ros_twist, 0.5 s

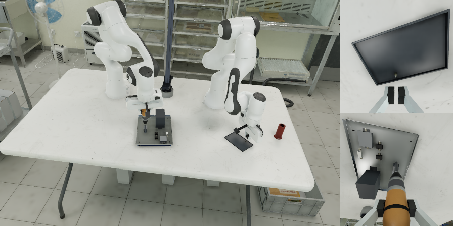R 472 -63 183, -16 -7 -98, 34 -94 1, 35. L 427 542 42, 0 0 -100, -90 -45 0, 6. Camera 1648 196 1075, -80 -8 -60, -13 99 4

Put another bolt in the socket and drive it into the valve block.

right_twist: {linear: {x: 0.000, y: 0.000, z: -0.002}, angular: {x: 0.00, y: 0.00, z: 0.00}}
right_gripper: {position: 0.000}
left_twist: {linear: {x: 0.000, y: 0.000, z: 0.000}, angular: {x: 0.00, y: 0.00, z: 0.00}}
left_gripper: {position: 0.008}
